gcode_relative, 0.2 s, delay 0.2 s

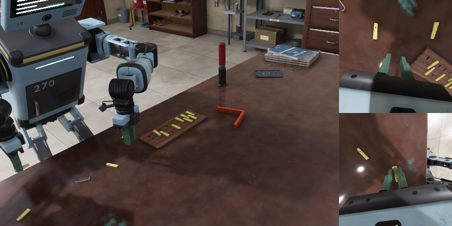R 439 -321 102, -1 0 -100, -100 0 1, 12. L 574 46 82, -1 0 -100, -37 93 0, 26. Base. Camera 1442 -490 731, -67 57 -48, 68 73 -8

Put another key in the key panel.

T1 G91 G1 X0.0 Y0.0 Z0.0 A0.0 B0.0 C0.0 S0.2
M100 (base) 0.0 -25.5 0.0
